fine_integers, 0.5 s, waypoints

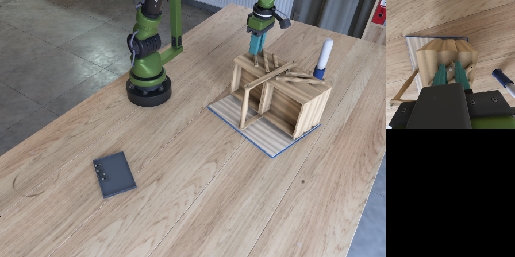R 312 218 954, -6 1 -100, 8 100 0, 20. Camera 708 -728 1533, -41 59 -69, 82 57 1
31242,21830,95399,-1172,-30818,-100,2015

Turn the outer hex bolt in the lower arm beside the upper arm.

31246,21834,95391,-1161,-30710,-67,15
